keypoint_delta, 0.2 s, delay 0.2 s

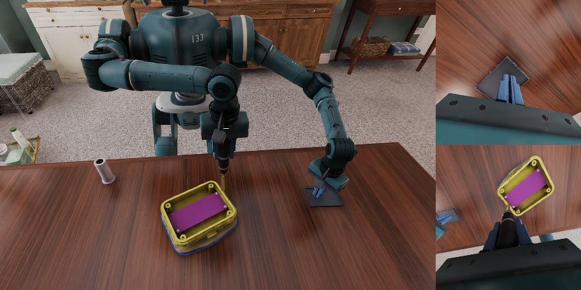R 14 439 436, 0 100 0, -100 0 -8, 30. L 342 667 470, -1 100 1, -56 -1 83, 3. Base. Camera 1462, 0 68 73, 100 0 0

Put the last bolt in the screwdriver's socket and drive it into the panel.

R480472579470501498529501502 L481481511461495489464499504
